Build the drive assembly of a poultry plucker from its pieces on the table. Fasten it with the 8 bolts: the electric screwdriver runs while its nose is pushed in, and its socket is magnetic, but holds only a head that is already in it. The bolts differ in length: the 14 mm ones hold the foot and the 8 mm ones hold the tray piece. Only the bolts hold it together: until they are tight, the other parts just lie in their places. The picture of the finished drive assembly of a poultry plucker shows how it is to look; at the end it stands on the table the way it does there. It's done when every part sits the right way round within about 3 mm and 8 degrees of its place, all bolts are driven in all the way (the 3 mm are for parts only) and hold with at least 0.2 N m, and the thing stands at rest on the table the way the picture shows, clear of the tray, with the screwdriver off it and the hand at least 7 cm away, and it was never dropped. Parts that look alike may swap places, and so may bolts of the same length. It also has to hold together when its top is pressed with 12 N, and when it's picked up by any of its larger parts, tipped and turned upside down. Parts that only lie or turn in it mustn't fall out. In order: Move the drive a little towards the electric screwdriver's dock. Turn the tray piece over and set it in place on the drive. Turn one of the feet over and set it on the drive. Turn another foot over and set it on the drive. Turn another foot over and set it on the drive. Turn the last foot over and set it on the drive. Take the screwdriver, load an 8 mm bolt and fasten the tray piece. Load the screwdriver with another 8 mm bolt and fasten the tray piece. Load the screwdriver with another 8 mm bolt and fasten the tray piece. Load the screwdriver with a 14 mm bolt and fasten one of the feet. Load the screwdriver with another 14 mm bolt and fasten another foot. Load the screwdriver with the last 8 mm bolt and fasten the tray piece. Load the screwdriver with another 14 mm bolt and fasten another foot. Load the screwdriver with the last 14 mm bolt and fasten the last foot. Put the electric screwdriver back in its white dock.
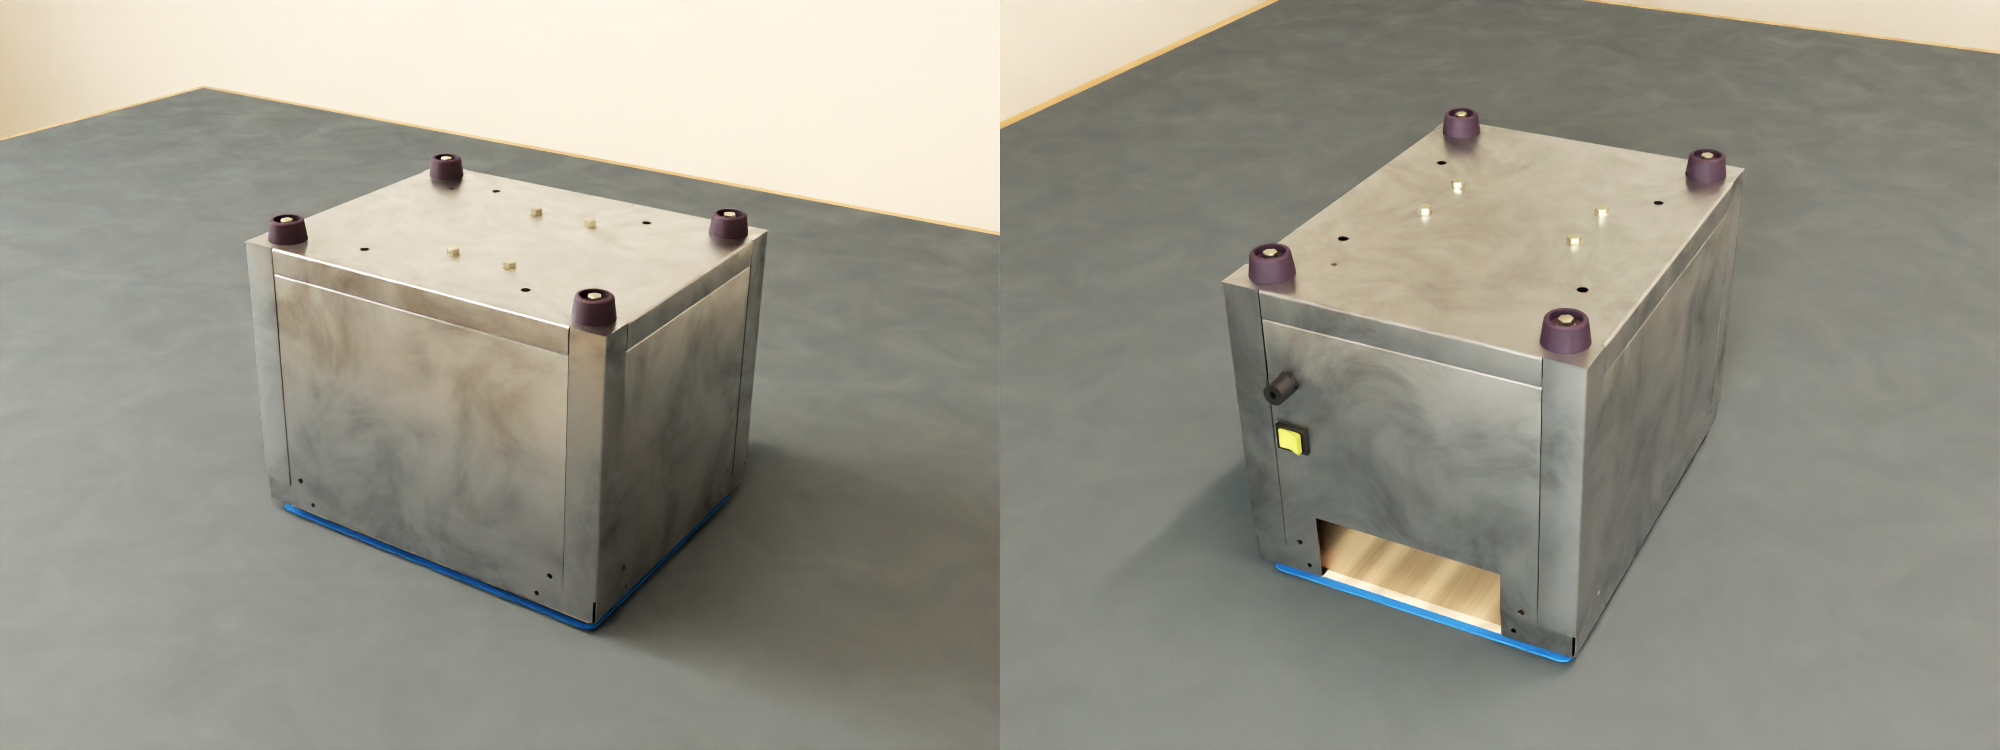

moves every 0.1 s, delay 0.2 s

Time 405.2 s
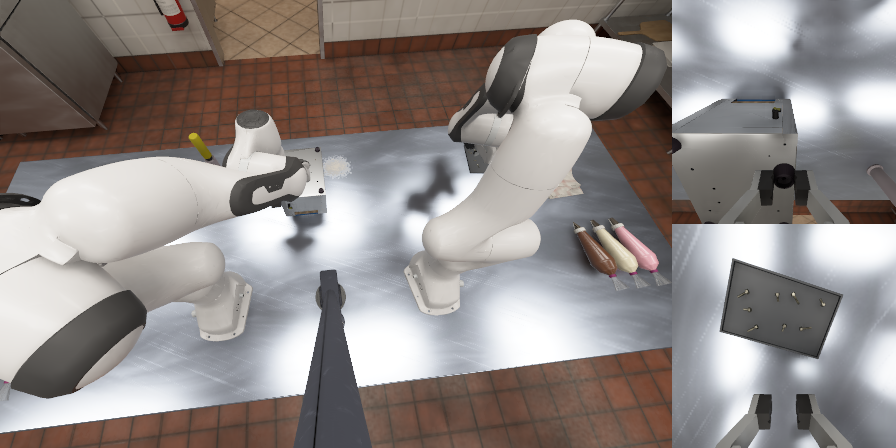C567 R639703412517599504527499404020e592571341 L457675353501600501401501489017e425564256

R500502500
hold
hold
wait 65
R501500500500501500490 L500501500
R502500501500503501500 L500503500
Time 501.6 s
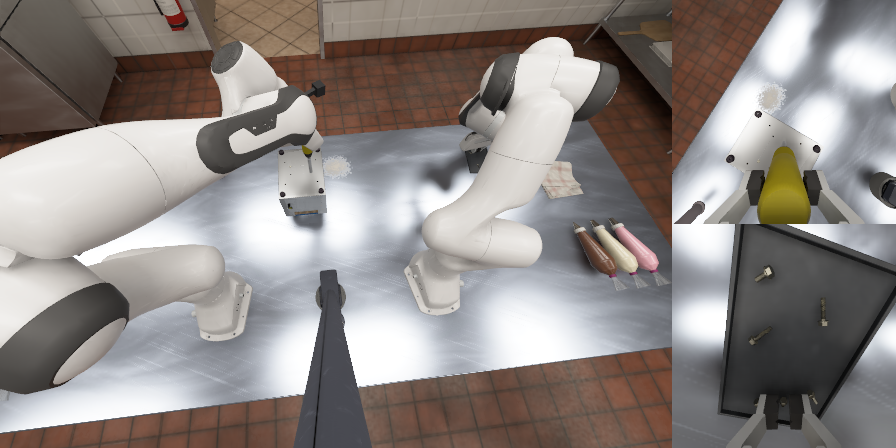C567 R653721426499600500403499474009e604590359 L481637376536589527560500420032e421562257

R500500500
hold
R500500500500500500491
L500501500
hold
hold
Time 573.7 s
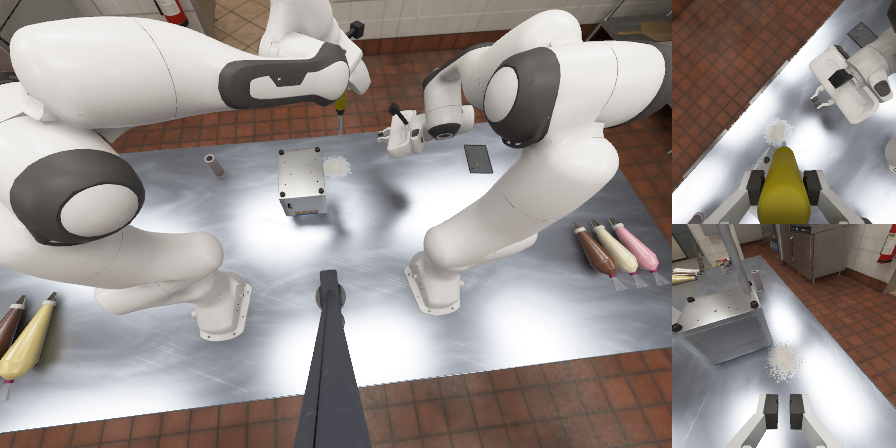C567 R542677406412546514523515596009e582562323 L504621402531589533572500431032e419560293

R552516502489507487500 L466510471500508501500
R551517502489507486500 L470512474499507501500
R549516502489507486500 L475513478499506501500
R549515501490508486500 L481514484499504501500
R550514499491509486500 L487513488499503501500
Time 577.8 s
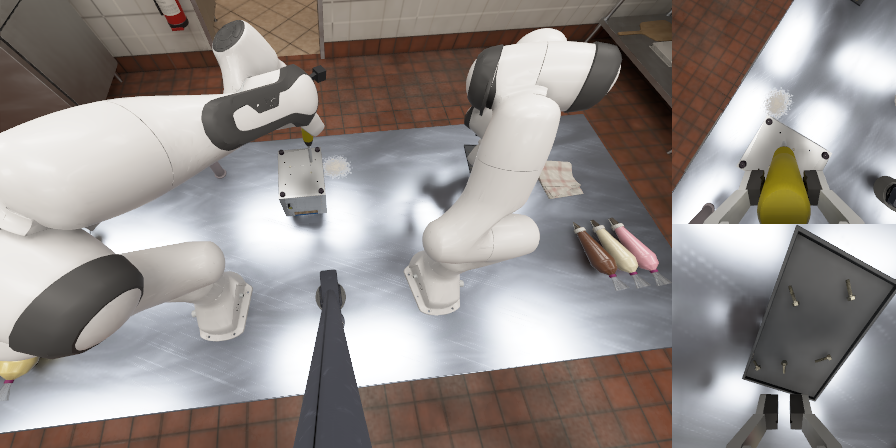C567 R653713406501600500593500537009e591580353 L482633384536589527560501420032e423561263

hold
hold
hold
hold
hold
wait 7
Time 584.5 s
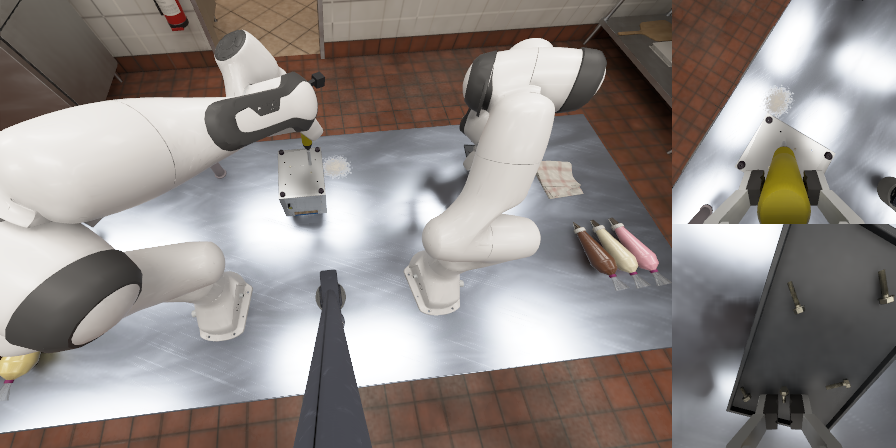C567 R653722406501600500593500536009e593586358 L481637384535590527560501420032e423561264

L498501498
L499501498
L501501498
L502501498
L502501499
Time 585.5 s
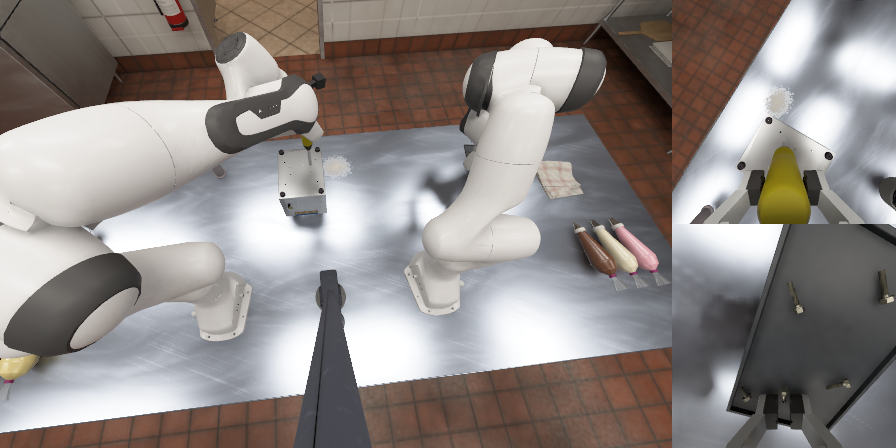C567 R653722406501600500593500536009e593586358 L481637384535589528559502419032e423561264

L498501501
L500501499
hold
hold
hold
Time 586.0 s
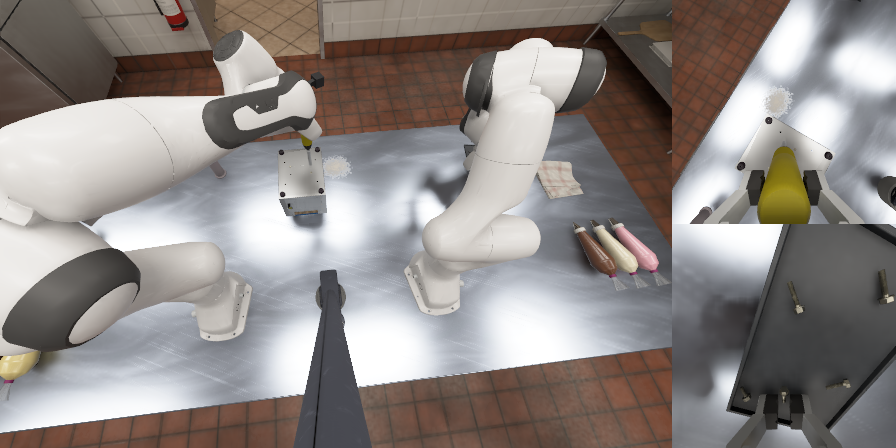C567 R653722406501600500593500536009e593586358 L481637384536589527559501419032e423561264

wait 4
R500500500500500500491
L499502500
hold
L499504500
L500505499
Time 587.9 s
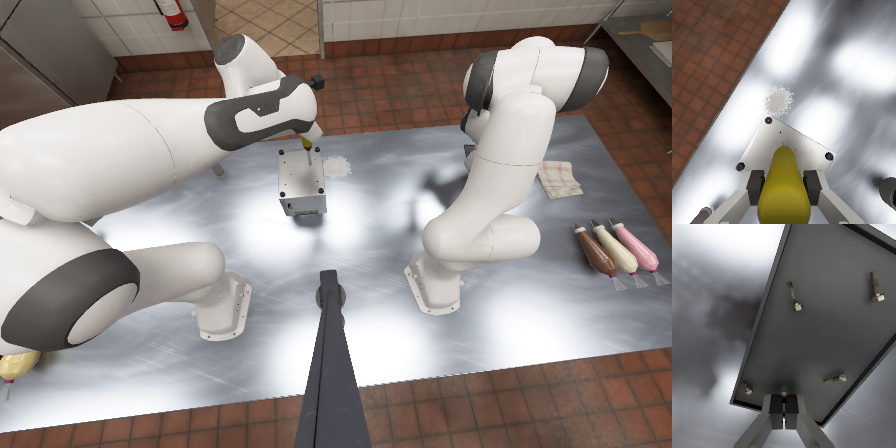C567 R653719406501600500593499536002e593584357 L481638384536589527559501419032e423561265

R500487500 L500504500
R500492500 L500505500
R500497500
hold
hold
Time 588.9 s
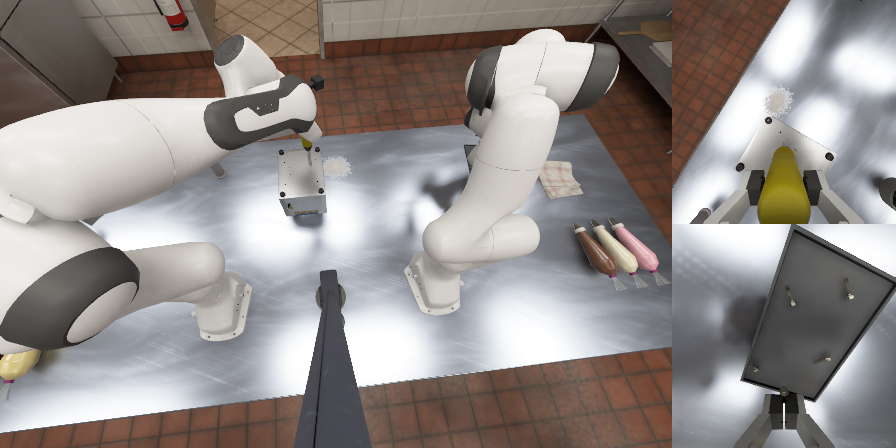C567 R653714406501600500593500536002e591581354 L480639384536589527559500419032e422561265

L500504500
hold
hold
hold
hold
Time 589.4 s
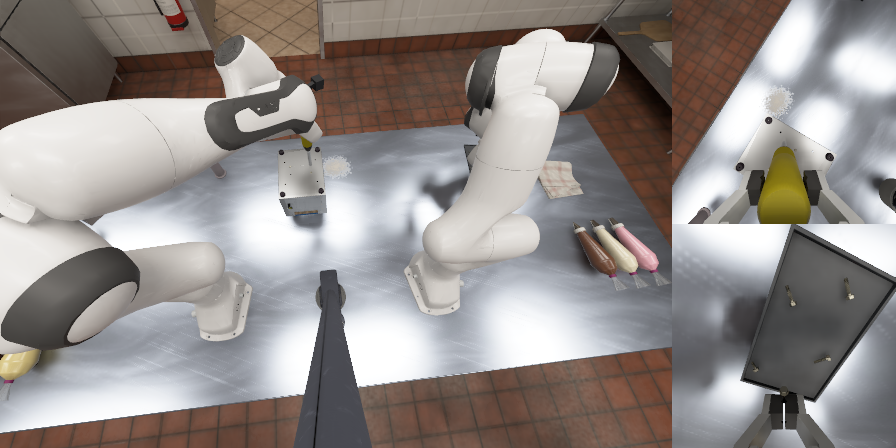C567 R653714406501600500593500536002e591581354 L480639384536589527560500420032e422561265

hold
hold
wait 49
R497499499500499501500
R492497499500498502500 L500503499
R485495500501497504500 L500501499
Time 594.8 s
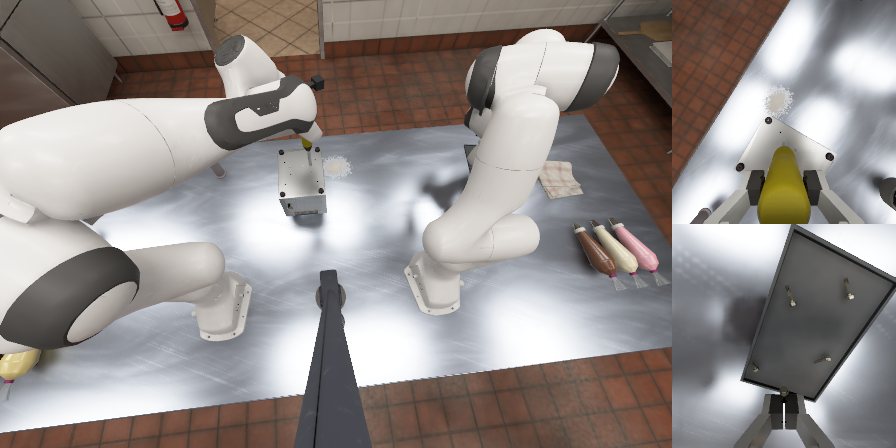C567 R653714406500600500593500536002e591580353 L480639384536589527559500419032e422561265

R476492500502495507500 L500498500
R467489500502493510500 L501494501
R458486499503491513500 L503490502500499500500
R452485499504489515500 L507484505500498500500
R450484499505489516500 L512481510500497500500
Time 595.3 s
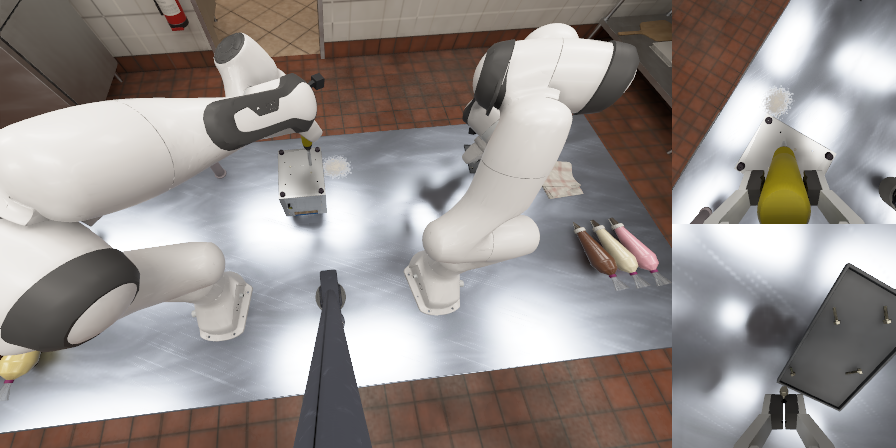C567 R638709406486599503588511546002e591574346 L481637384536589527560501420032e423561264

R448484500505488516500 L518482515500495500500
R449484500506489515500 L526481520501494500500
R449484500506489515500 L531480524501493500500
R449484501507489516500 L534481527500492500500
R448485501508490516500 L534482528500492499500
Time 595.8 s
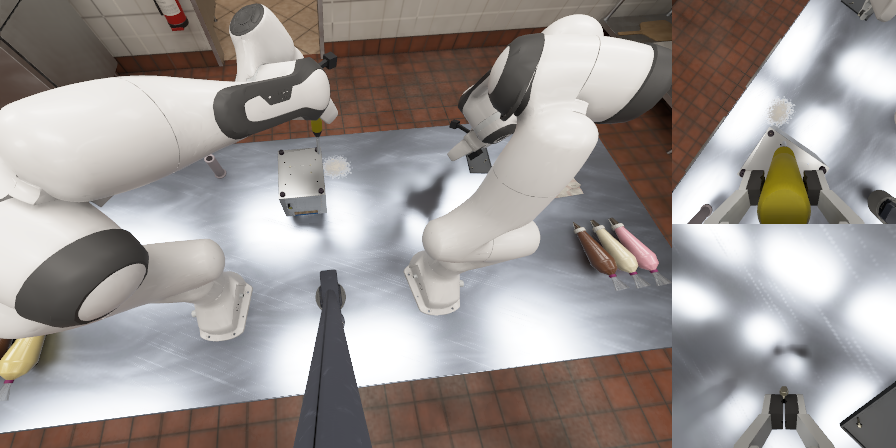C567 R614701406462592507573526563002e591568336 L490628391533590530566501425032e424560270

R448485500508491515500 L533484527501493499500
R448485500508491515500 L530485525501494499500
R448484501509490515500 L527488521501495498500
R447484500510491515500 L522494516501496498500e480510546
R448483499511492515500 L517500509
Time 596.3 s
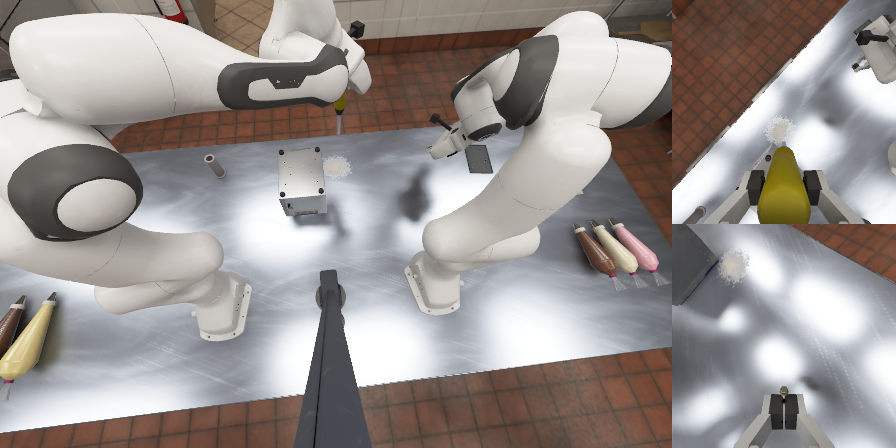C567 R587693406437577510552532579002e589564329 L507620405528590534576501435032e419560294

R448483499511493516500 L510502504500499499500
R447483500512493516500 L505502501
R446484499512493515500 L502501500
R448484497512494514500 L501500500
R449485497513495515500
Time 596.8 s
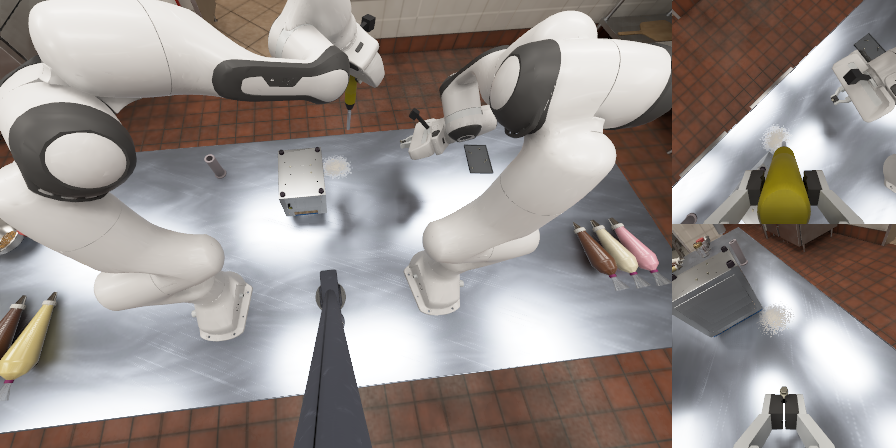C567 R556684405416553514530524592002e585563326 L513620408528589536578500437032e413564309

R448485499513495515500
R449486499512496514500
R452485499512497513500
R458486499511498512500
R463489501508498510500
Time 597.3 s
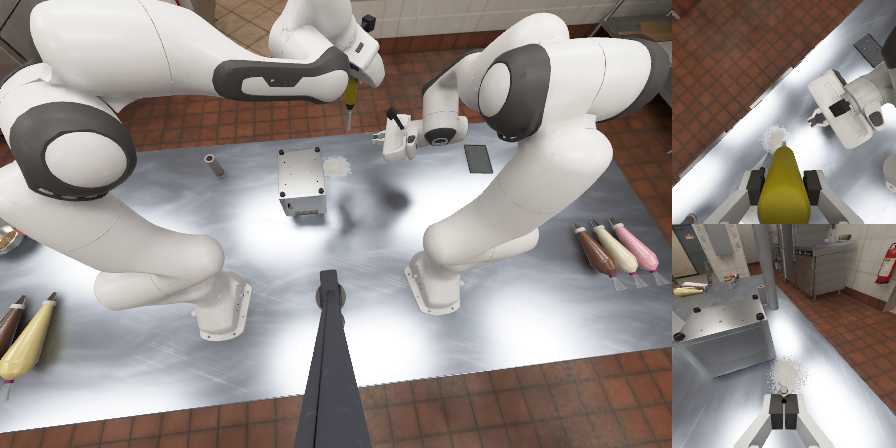C567 R529675404405527515518507598002e581564328 L514620408528589536578500437032e414564309

R470493502505499507500
R477496502503499504500
R484498501
R490500501
R495501501
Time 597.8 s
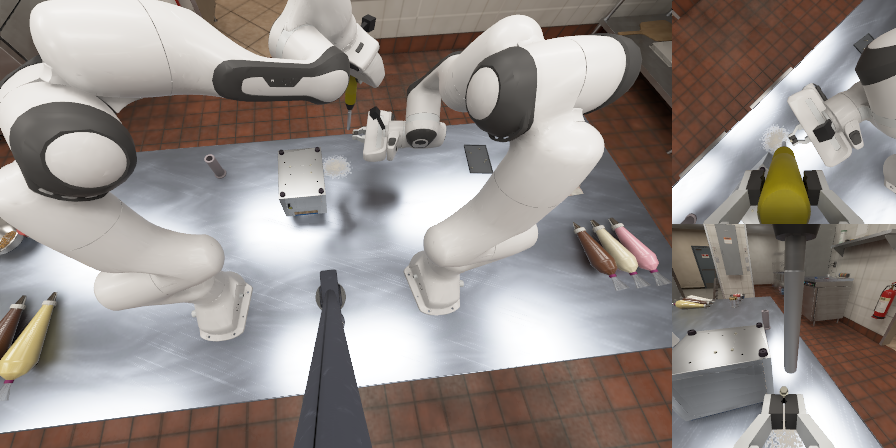C567 R515672405402516515515500599002e577565331 L514620408528589536578500437032e414564309

hold
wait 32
R499500501
R497501503
R496500504
R497499504
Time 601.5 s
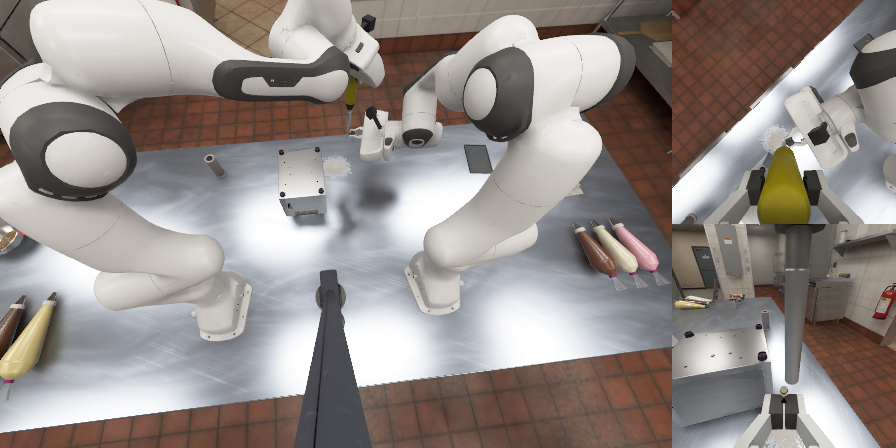C567 R513672406402516515515500599002e577566332 L514620408528589536578500437032e414564309

R498497503
R499497501
R499496500501500500500
R500496500
R500495500
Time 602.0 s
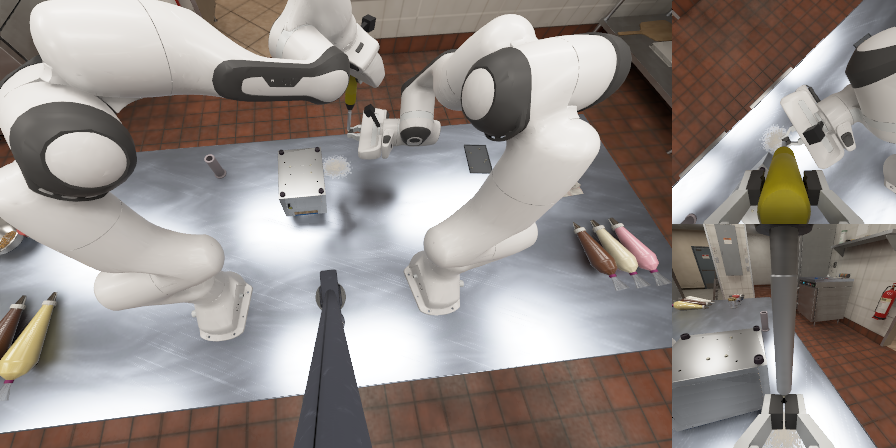C567 R512671407402516515515500599002e576566331 L514620408528589536578500437032e414564309

R500494500
hold
R499496500
hold
hold
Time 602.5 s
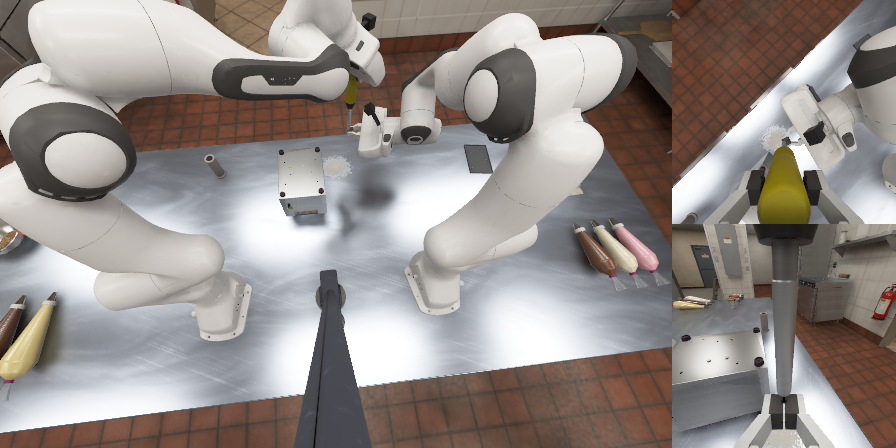C567 R512670407402516515515500599002e577565330 L514619408528589535578500437032e414564309

hold
hold
R500500500
R501501500
hold
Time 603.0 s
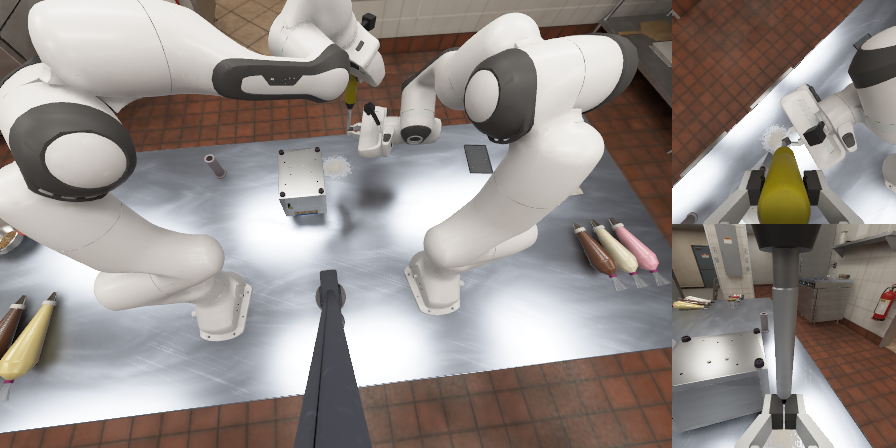C567 R512669407402516515515499599001e577565330 L514619408528589535578501437032e414564309

hold
hold
hold
hold
hold
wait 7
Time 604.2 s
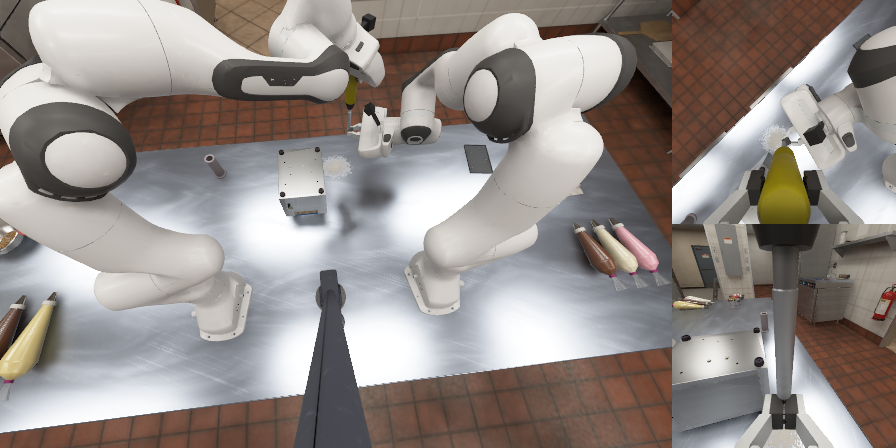C567 R512670407402516515515499599001e577565330 L514620408528589535578500437032e414564309

hold
hold
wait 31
R499500500
hold
R500501499500500500514
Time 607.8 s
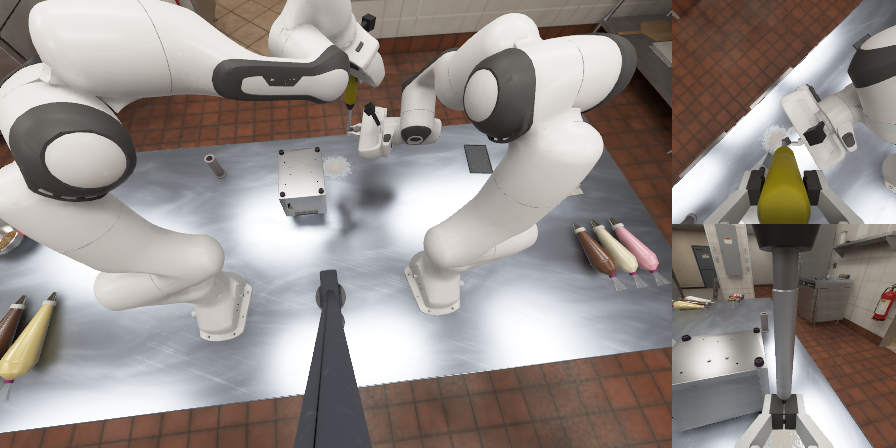C567 R512670407402516515515499599001e577565330 L514620408528589535578500437032e414564309

R500501499500500500511
R500502500
R501502500
R503502500
R508501499 L500497500
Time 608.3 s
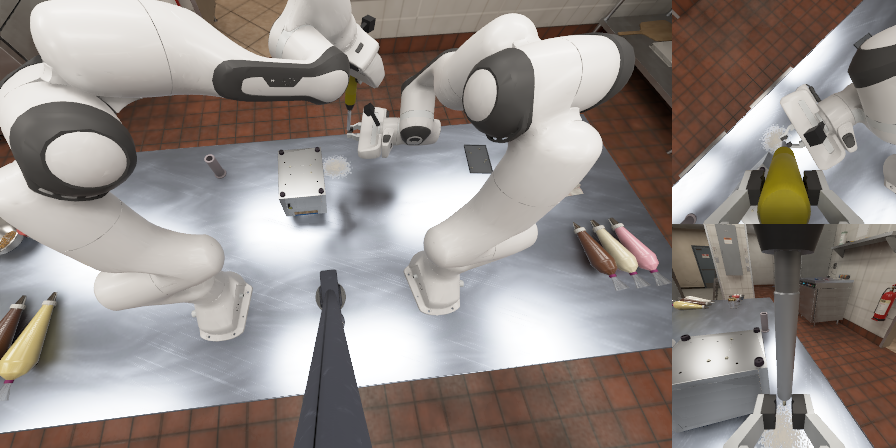C567 R512670407402516515515499599012e576565331 L514620408528589535578500437032e413564309

R513501498501500499500 L500496500
R519501498505499497500 L497496501
R525502498510498495503 L492496501500501500500
R531504500515496492500 L483497501500502500500
R534507501520494489500 L475497501500503500500
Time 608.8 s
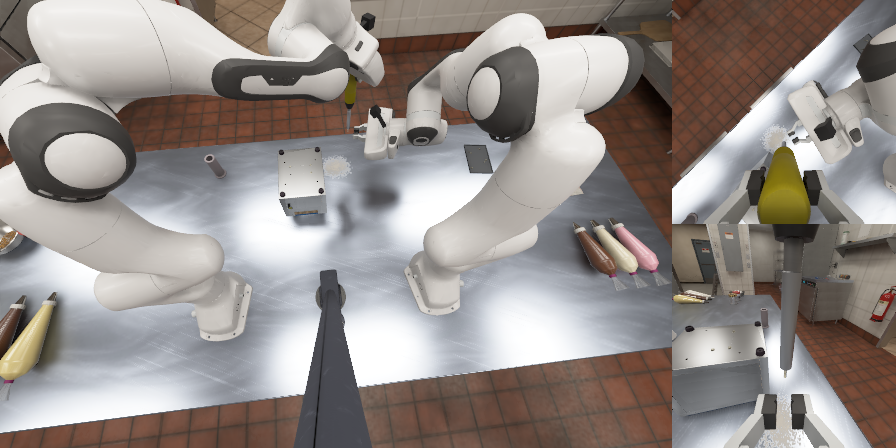C567 R518671406403518515514494599012e578565330 L513619408528589536578500437032e414564308

R535509502525492487495 L466500503500505500500
R536510503527491485500 L458505504500506501500
R536510504528490485500 L452508505499506501500
R537511504528489485500 L451505503500506501500
R537512503527488485500 L450503499500506501500
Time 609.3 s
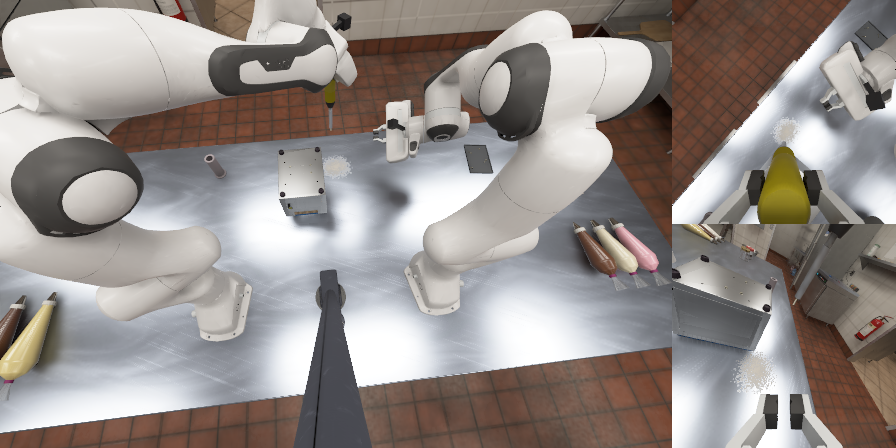C567 R537675407406533513496452588009e582564328 L496620410531589533572500430032e418561295

R538511502527487484500 L452503493500506501500
R538511501526485484500 L453505487500505501500
R539511500525484485500 L455505481500505500500
R539510500525483485500 L461507477500504501500e509503470
R539509501524482485500 L467509477499503501500
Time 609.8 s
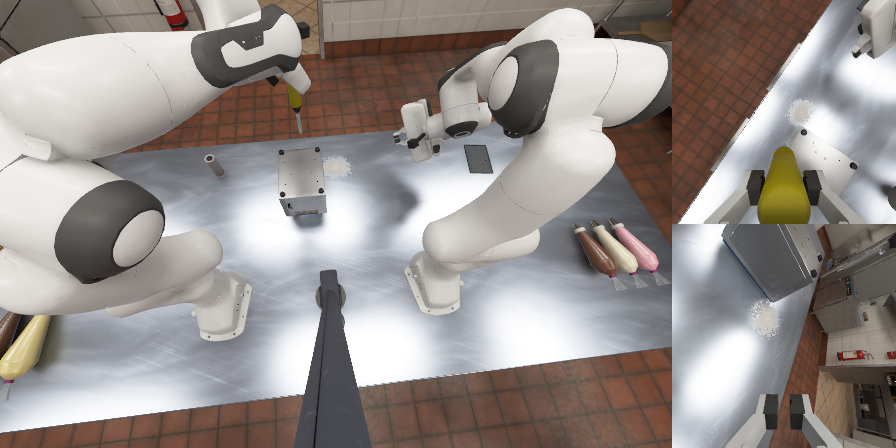C567 R557681408415551512460422548009e585563326 L470623407535589530564501423032e425560280

R538510502523481485500 L477511481499503501500
R539512502522480485500 L483511487
R538512502521479486500 L491509493
R538511503521478486500 L497506498
R538511502520477486500 L500504500
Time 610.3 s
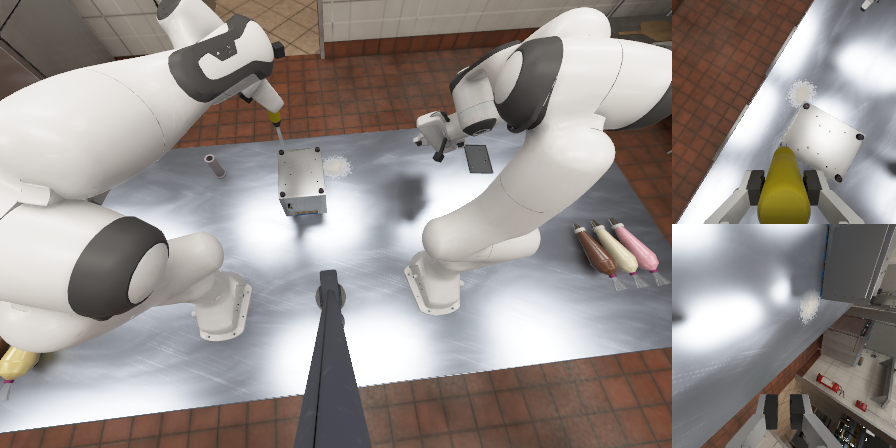C567 R579687408428569510431429487009e589564328 L456629398536589528560501420032e427562267

R537510502519476486500
R537509502518476486500
R538509502517475486500
R538509502515474486500
R537509502515473487500
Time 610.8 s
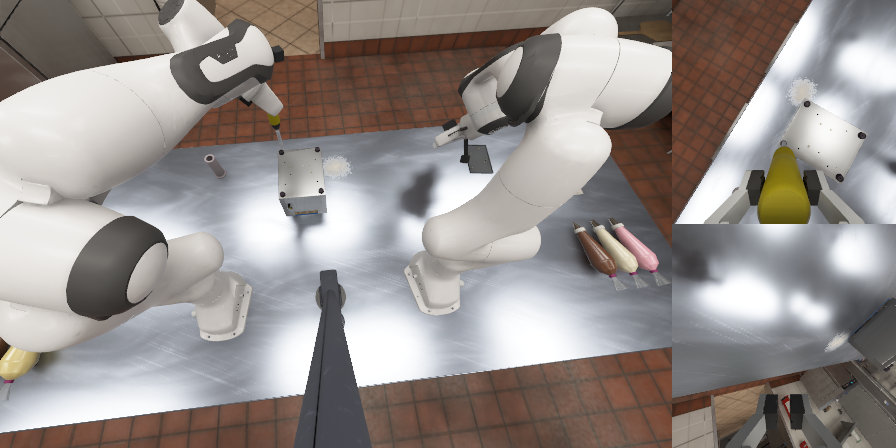C567 R600693409443582508435461435009e592565331 L456630398536589528560501420032e427561268

R537509501514473487500
R537510501512472487500
R538509502511472487500
R538509501510471487500
R538509502509471488500
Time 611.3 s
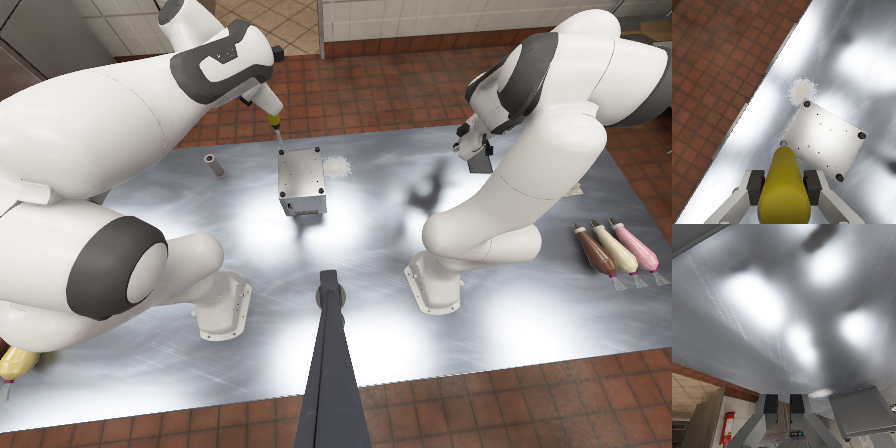C567 R618697410459591504469490406009e594567335 L456630398536589528560501420032e427561268

R537511502508470488500e503508514
R538511503507470488500
R538510503506469488500
R539510502504469488500
R537510501503469488500
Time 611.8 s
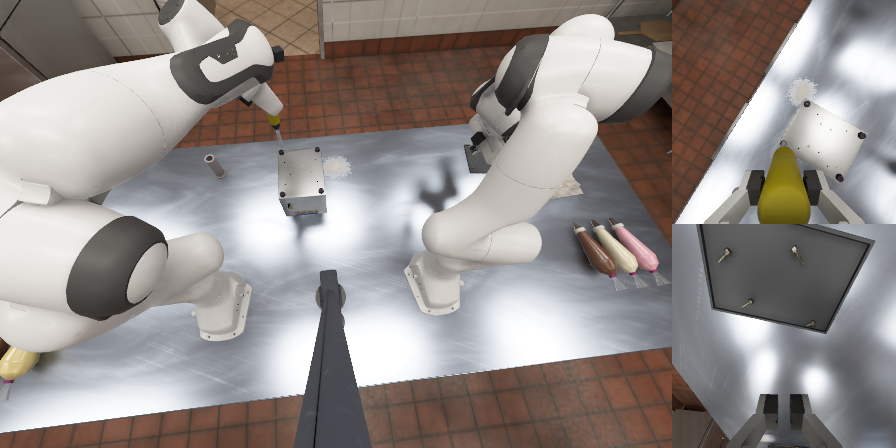C567 R641703411480598501530507405009e598573342 L456630398536589528560501420032e427561268

R533511500502472489500
R529513500502477491500
R522515501501482493500
R516515501500488495500
R508512502500493497500
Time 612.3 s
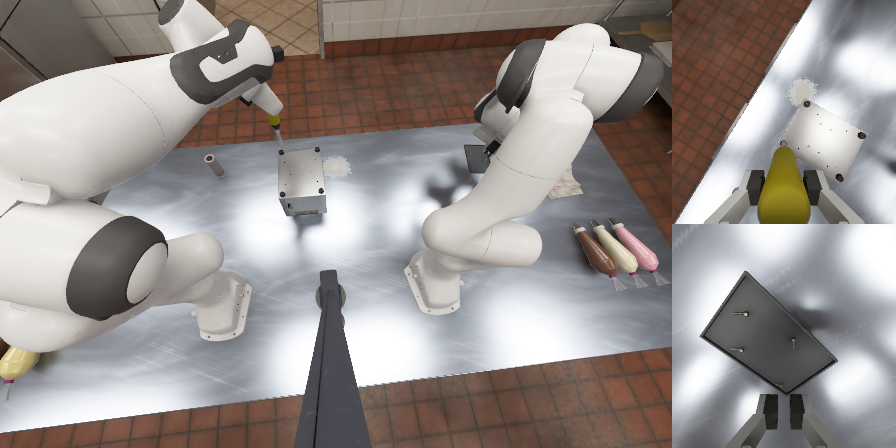C567 R658709412497600499572501431009e603578348 L456630398536589528560501420032e427561268

R503508500
R500504500
hold
hold
hold
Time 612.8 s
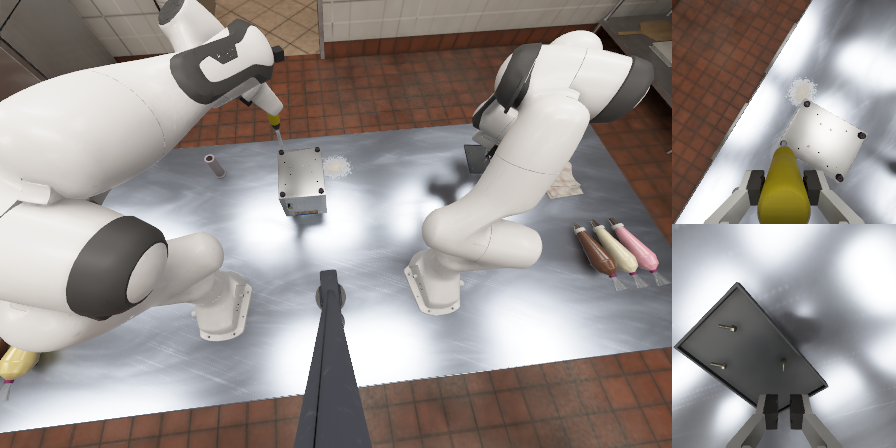C567 R660713412500600499576499436009e605581350 L456630398536589528560501420032e427561268

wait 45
R500501500 L499500499
R500504501 L497501499
R500509501 L496502498
R499514500 L496502498
R500516500501500500500 L498502498
R500515500 L499502499
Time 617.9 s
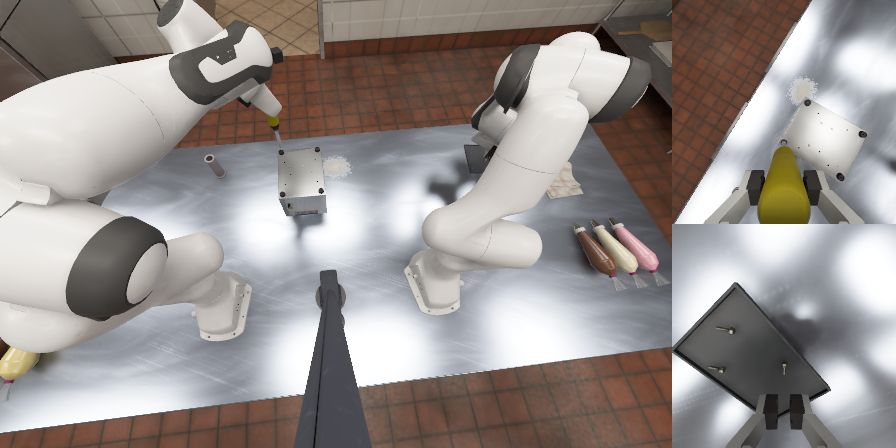C567 R660715412500600499576499435009e605583352 L455631397536589528560501420032e427561267

R501511500 L500503500
R500507501 L500503500
R501504500 L500503500
R500502500 L500502501
R501501500500500500497 L500502501
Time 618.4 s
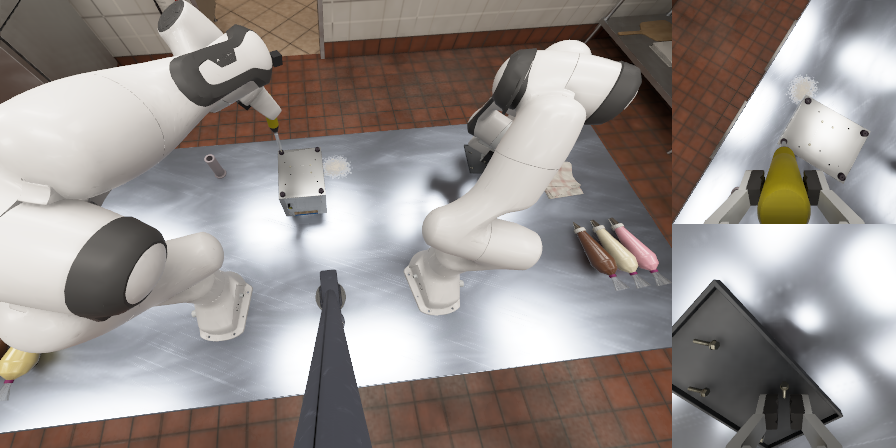C567 R660722412500600500576500435009e607586355 L454633397536589528560501420032e427561268

R500501500 L500502501
L499501500
hold
hold
hold
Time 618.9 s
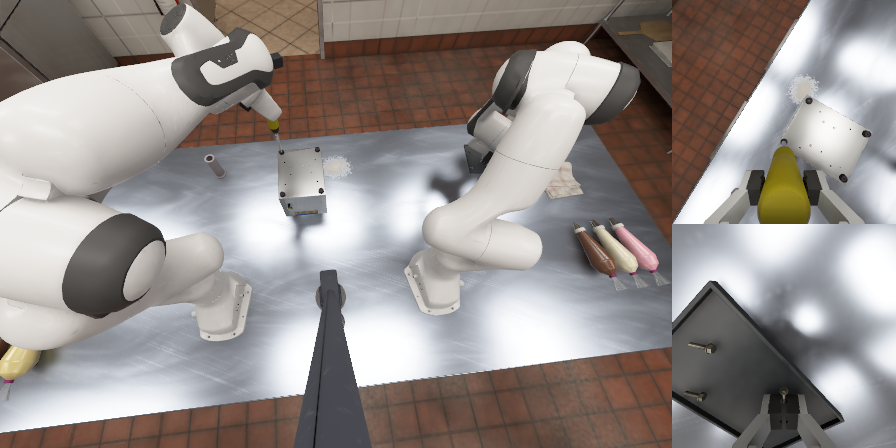C567 R660722412500600500576500435003e608586355 L454634397536589528560501420032e426561268

hold
hold
hold
R500501500
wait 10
R500501500500500500495
L501500499
L501501499
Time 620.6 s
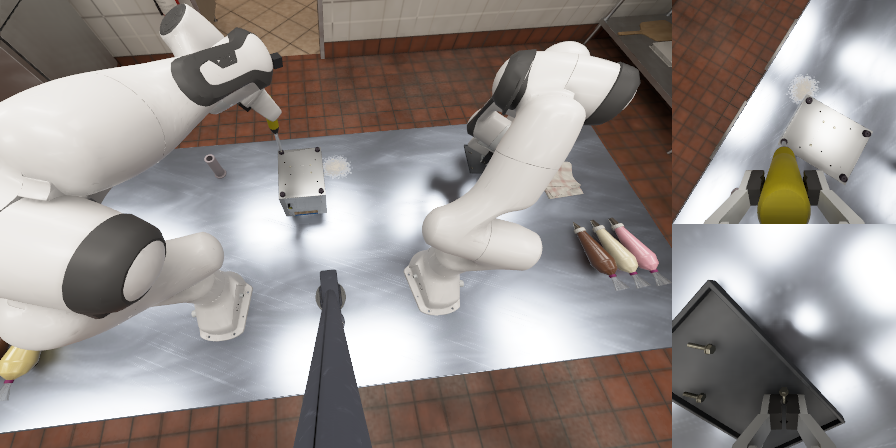C567 R660722412500600500576500435003e608586355 L454634397536589528560501420032e426561268

L500502499
L500502499
hold
L501501500e503501500
L500502500
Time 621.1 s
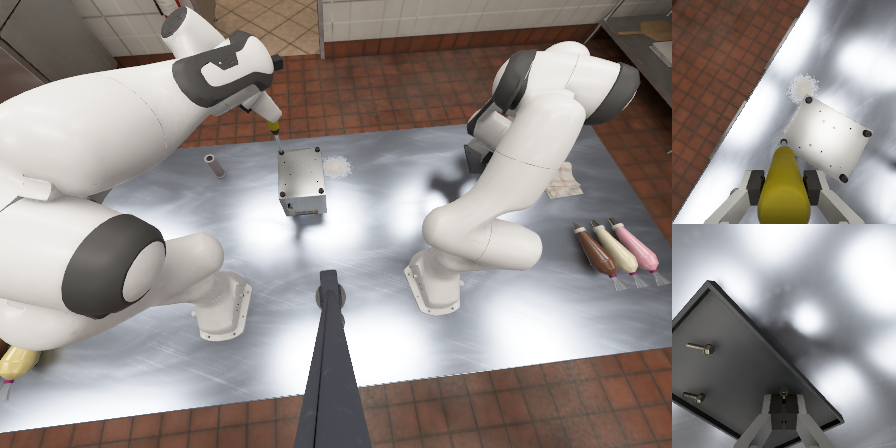C567 R660722412500600500576500435002e608586355 L454635397536589528560501420032e426561268

R499500500
R500499499 L500502501
R500496499e495498500 L501502501
R500490500 L500502501
R498485501 L499502501
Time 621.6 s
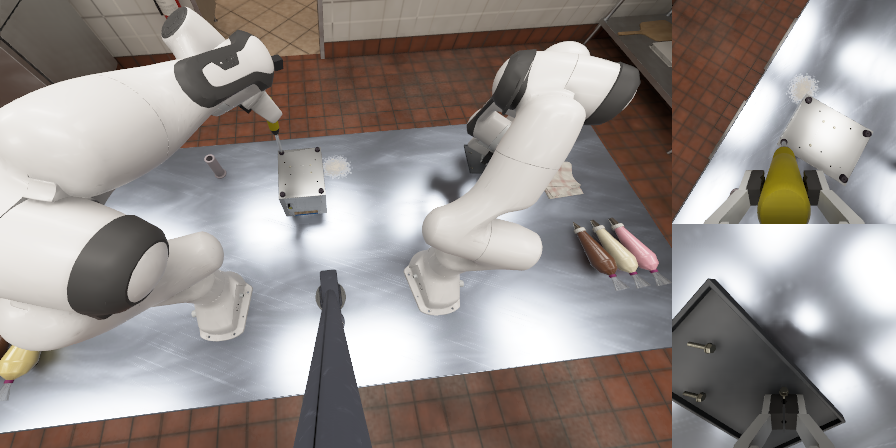C567 R660722412500600500576500435002e607586355 L454635397535589527560501420032e427561269

R500483501 L498502500
R500486501 L498502499
R501489501 L499502497
R500494501 L500501497
R500497501 L501502497
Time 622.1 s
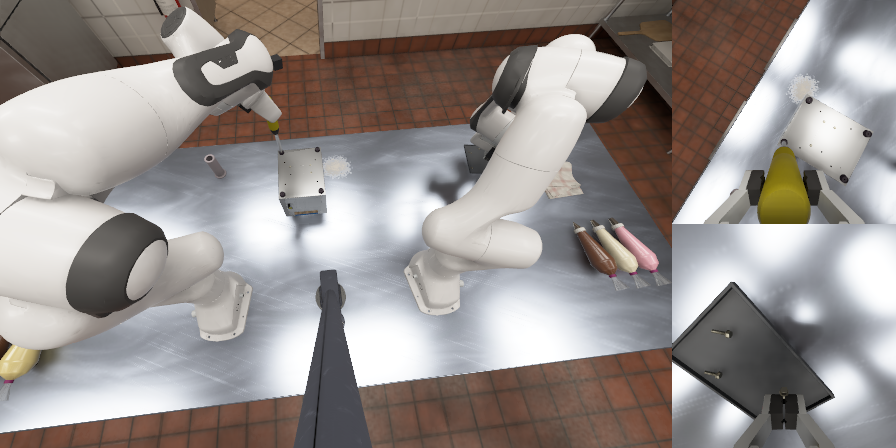C567 R660715412500600500576500435002e605582352 L454635397536589528560501420032e427561269

R500499500
L502502500
L502502501
L502501502
L501501502
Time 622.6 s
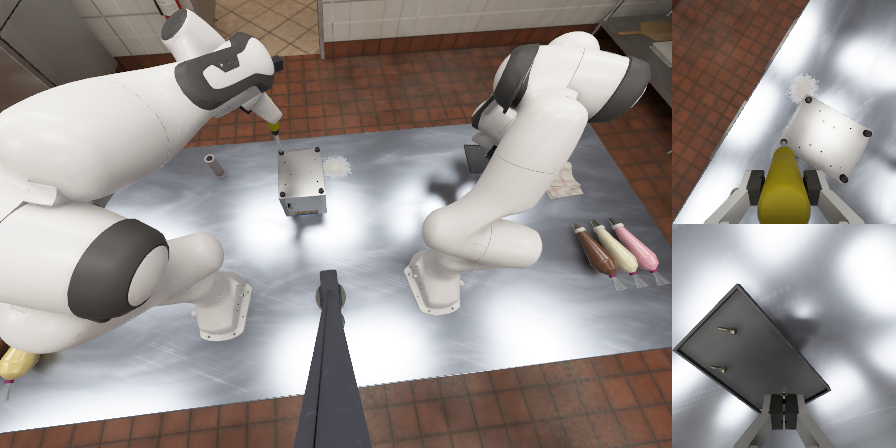C567 R660714412500600500576500435002e604581351 L454635396535589528560502420032e427562268

L499502502
L498502501
L497501500
L498501499
L498501497
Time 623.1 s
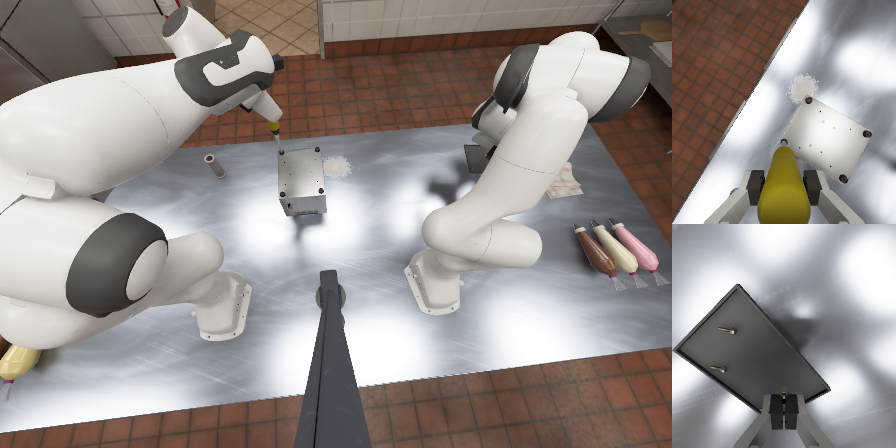C567 R660714412500600500576500435002e605581351 L454635397536589527560501420032e427561269

L500501497
L501501499
L502502501
L501503501
L501504501
